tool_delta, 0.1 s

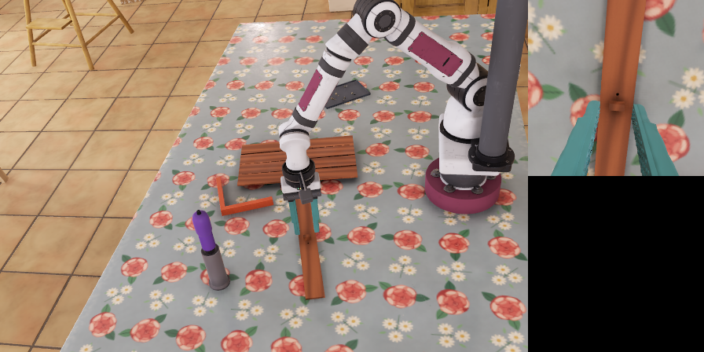R -34 912 899, 0 100 -7, -100 0 -4, 32. Camera 959, -9 64 77, 99 14 0

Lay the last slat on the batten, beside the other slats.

R498501507
